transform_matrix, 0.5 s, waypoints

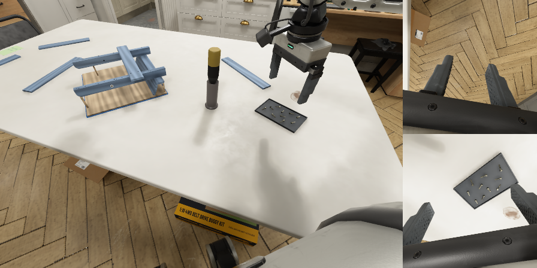R 403 -371 152, -1 -12 -99, 100 -2 0, 110. L 369 314 180, 13 22 -97, -86 50 0, 47. Base. Head -20 49. Camera 113 -27 408, 62 -22 -76, -34 -94 0
right matrix: 0.017 1.000 -0.005 0.403 0.992 -0.018 -0.125 -0.371 -0.125 -0.003 -0.992 0.152; gripper: 0.110
left matrix: -0.486 -0.865 0.127 0.369 -0.836 0.502 0.221 0.314 -0.255 0.001 -0.967 0.180; gripper: 0.047
base: 0.000 0.000 0.000
head: -0.348 0.857

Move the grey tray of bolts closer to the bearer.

right matrix: 0.559 0.828 -0.032 0.420 0.827 -0.560 -0.042 -0.402 -0.053 -0.003 -0.999 0.125
left matrix: -0.486 -0.865 0.126 0.370 -0.836 0.502 0.221 0.314 -0.255 0.002 -0.967 0.180
